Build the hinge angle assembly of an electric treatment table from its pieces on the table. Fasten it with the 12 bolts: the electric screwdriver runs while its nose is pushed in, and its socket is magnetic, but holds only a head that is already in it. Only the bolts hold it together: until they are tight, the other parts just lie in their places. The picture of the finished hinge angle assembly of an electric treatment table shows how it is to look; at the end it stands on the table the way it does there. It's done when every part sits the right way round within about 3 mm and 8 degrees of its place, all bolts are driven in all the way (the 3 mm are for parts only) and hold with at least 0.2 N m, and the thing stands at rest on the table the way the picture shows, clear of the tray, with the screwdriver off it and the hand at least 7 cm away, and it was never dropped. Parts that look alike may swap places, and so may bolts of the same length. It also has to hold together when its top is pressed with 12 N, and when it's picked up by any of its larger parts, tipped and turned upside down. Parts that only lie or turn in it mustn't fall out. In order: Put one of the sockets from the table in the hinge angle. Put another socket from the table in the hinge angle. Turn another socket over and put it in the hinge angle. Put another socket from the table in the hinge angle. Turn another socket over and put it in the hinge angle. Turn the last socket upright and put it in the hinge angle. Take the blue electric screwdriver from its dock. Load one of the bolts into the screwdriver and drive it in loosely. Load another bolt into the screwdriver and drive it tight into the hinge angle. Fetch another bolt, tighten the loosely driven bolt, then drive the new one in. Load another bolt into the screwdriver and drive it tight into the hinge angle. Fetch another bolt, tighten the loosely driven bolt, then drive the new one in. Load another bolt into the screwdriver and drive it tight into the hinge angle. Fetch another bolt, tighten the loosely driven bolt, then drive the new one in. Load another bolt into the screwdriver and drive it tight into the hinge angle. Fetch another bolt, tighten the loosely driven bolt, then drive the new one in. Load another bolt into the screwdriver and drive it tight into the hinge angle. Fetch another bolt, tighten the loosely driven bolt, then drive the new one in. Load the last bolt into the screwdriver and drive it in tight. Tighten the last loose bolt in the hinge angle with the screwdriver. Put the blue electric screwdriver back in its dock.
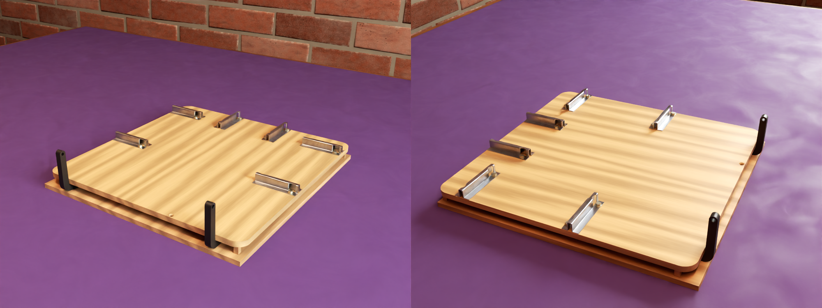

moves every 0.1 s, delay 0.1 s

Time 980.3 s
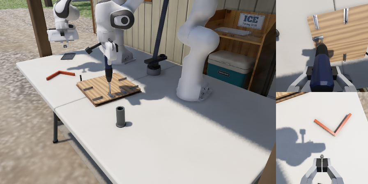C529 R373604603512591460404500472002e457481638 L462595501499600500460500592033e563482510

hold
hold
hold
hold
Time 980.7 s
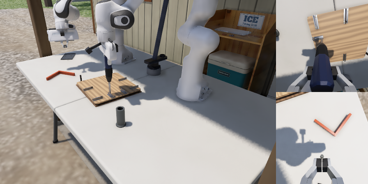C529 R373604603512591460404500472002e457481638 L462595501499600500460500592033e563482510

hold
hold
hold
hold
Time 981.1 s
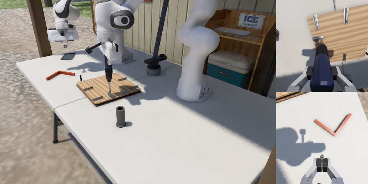C529 R373604603512591460404500472002e457481638 L462595501499600500460500592033e563482510

hold
hold
hold
hold
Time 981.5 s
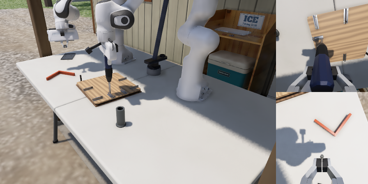C529 R373604603512591460404500472002e457481638 L462595501499600500460500592033e563482510

hold
hold
hold
hold
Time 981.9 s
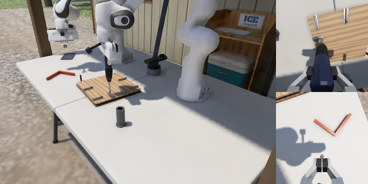C529 R373604603512591460404500472002e457481638 L462595501499600500460500592033e563482510

hold
hold
hold
hold
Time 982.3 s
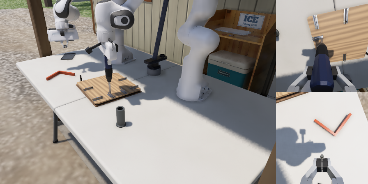C529 R373604603512591460404500472002e457481638 L462595501499600500460500592033e563482510

hold
hold
hold
hold
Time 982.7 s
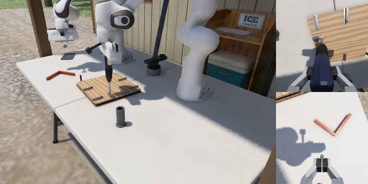C529 R373604603512591460404500472002e457481638 L462595501499600500460500592033e563482510

hold
hold
hold
hold
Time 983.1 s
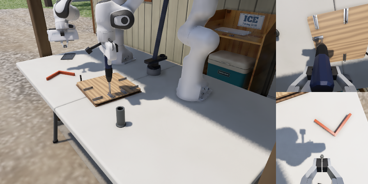C529 R373604603512591460404500472002e457481638 L462595501499600500460500592033e563482510

hold
hold
hold
L501501500
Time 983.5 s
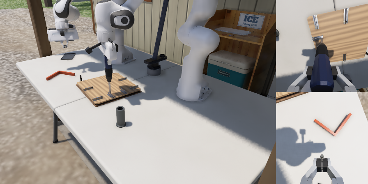C529 R373604603512591460404500472002e457481638 L462595501499600500460500592033e563482510

L501503501
L501505501
L501506501
L501505500
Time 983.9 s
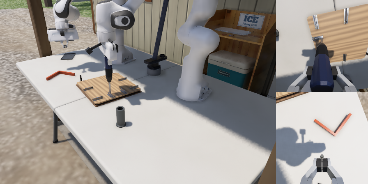C529 R373604603512591460404500472002e457481638 L462595501499600500460500592033e563482510

L501504500
L501503500
hold
L501504500
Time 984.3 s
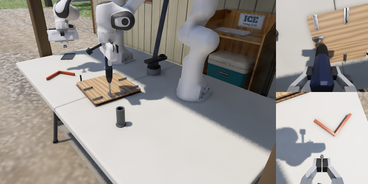C529 R373604603512591460404500472002e457481638 L462596501499600500460499592033e562482510

hold
hold
hold
L501504500
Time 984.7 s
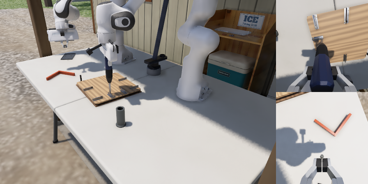C529 R373604603512591460404500472002e457481638 L462596501499600500460499592033e562482510

hold
L501504500
L501504500
hold
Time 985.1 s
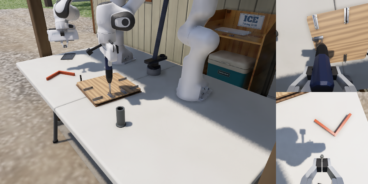C529 R373604603512591460404500472002e457481638 L462597501499600500460499592033e562482510

hold
hold
hold
L501504500
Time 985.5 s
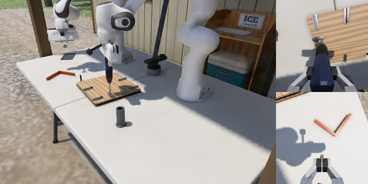C529 R373604603512591460404500472002e457481638 L462597501499600500460499592034e562482510

hold
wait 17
L501503500
R501500495498500500500 L500500500500496500500
R504500487496500499500 L499496499500493500500
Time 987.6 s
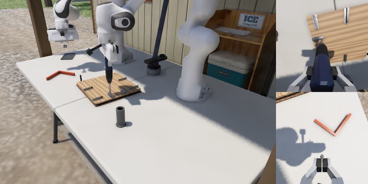C529 R373604603512591460404500472002e457481638 L462597501499600500460499592034e562482510

R508500475492500497500 L499486499500493500500
R512500465488500496500 L498474499500494500500
R515500457484500496500 L491464503500497500500
R516500452483499495500 L482465508500501500500
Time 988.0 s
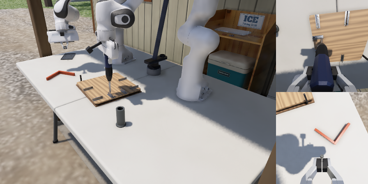C529 R376604594514586451404500472002e455482637 L462592501499600500452499588034e565481511

R517500450482499494500 L470469513500503500500
R517500450482499494500 L461472517500504500500
R517501449482500495500 L457473519500504500500
R517501449482500494500 L456473520500504500500
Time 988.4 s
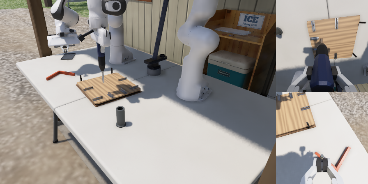C529 R383604573520571432404500471002e448482636 L451579506500600500454500589034e562482510

R517500449482500494500 L456473520501504501500
R516500450482499494500 L456474520501504501500
R516500450482499495500e464512494 L456473519500504501500
R515501453483500495500 L456474519500504500500
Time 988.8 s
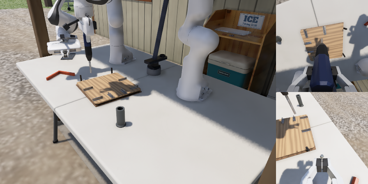C529 R389604552525550417404500471002e437485633 L433568514500600500459500591034e549485507

R513499459485500495500 L456473520501504501500
R511500467488500496500 L455473520501504501500
R508500477491500497500 L455473520500504501500
R506500485494500498500 L457475519500504500500
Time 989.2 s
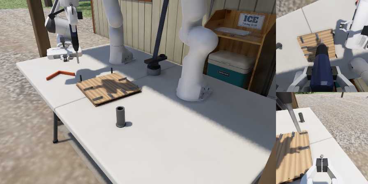C529 R395604535528530409404500470002e424491631 L414557523500600501465499594034e533492504

R502499493 L463477517500503501500
L469482514500503501500
L480492509
L490504504
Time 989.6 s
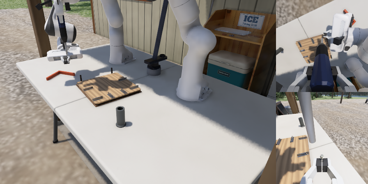C529 R396604531529525408404500470002e421493630 L399548530500600500469500595034e516505507

hold
R500500500 L500501501
hold
hold
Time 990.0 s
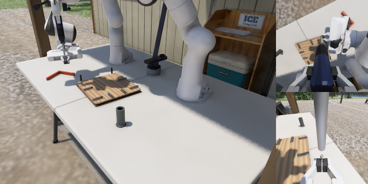C529 R396604531529525408404500470002e421493630 L396549531500600500470500595034e513508508

hold
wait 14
L500500500500501500500
L500502499500503500500
L500505499500506500500
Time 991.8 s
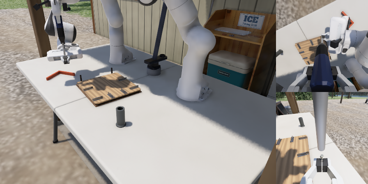C529 R396604531529525408404500470002e421493630 L397550531500600500471500596034e514508508

L500508499500509500500
L500509499500510500500
L500509499500508500500
L500506499501505500500
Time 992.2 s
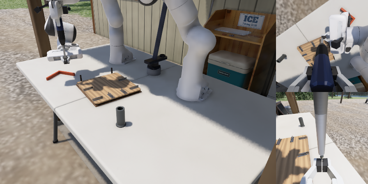C529 R396604531529525408404500470002e421493630 L396553531500600500483500599034e514508507

L500504500
L500503500500501500500
L500502500
L500502500
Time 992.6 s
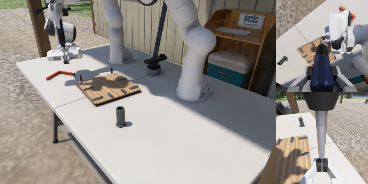C529 R396604531529525408404500470002e421493630 L396556531500600501487499599034e514507506

R500499500
L500502500
R500499500499500500500
hold
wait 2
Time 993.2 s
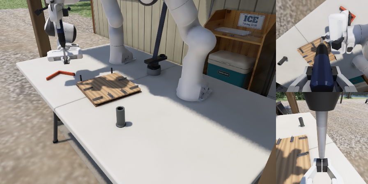C529 R396605531529525407404500470002e421493630 L396556531500600501487499599034e514507506

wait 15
L500502499
hold
L500501498
hold
L500501498
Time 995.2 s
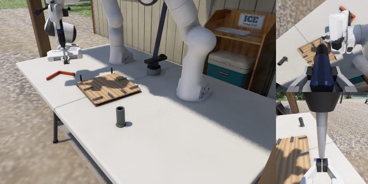C529 R396605531529525407404500470002e421493630 L396556530500600501487499599034e514507506

hold
L500500500
L500500501
hold
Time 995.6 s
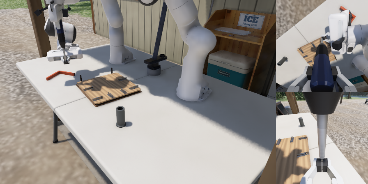C529 R396604531529525407404500470002e421493630 L396556530500600501487499599034e514507506

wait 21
R500499500
hold
hold
hold
hold
hold
hold
hold
hold
hold
hold
hold
hold
R500500500500500499515
R500500500500500499510
R500500500500500500500
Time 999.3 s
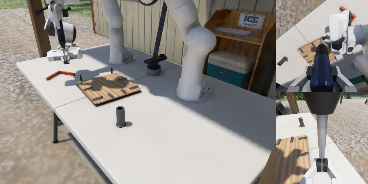C529 R396604531529525407404500470006e421493630 L396556530500600501487499599034e514507506

hold
hold
hold
hold
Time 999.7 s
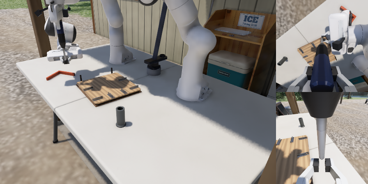C529 R396604531529525407404500470012e421493630 L396557530500600501487499599034e514507506

hold
R499499502
R497498508
R494498516502501500497 L501497500
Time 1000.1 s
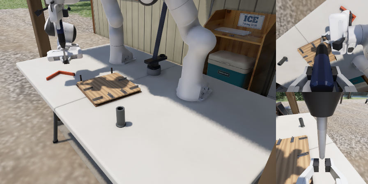C529 R396604531529525407404500470012e421493630 L396557530500600501487499599034e514507506

R491502525506502499506 L503492500
R489507529511503498500 L508490499
R487512530515505496500 L521498496500499501500
R487515529517505494500 L534509492500498500500
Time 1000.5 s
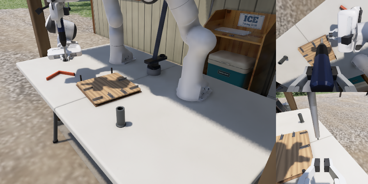C529 R392606541526534410404506474008e426490632 L399554530500600501487499599034e516506506

R487516528517506492500 L544515491500497500500
R487516527515507490500 L548516491500497499500
R488514526514508489500 L549515490500497500500
R488514527513508488500 L549515489500497499500
